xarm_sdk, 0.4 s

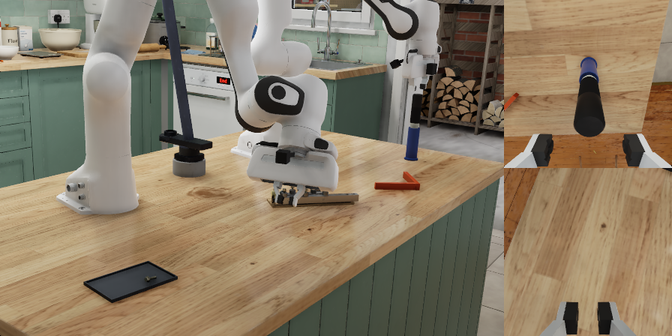R 547 -280 869, 15 -52 -84, -96 -28 0, 17. L 430 666 1015, 0 0 -100, 5 100 0, 62. Camera 1260 -1361 1295, -58 77 -27, 79 61 3
right.set_servo_cartesian([546.7, -280.2, 869.2, 179.8, -32.7, -73.4])
right.set_gripper_position(177)
left.set_servo_cartesian([429.9, 666.1, 1014.8, -179.7, -0.2, 177.0])
left.set_gripper_position(657)

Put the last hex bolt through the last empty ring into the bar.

right.set_servo_cartesian([550.1, -379.7, 863.9, 180.1, -20.5, -78.6])
left.set_servo_cartesian([429.8, 666.0, 1015.0, -179.7, -0.2, 177.0])
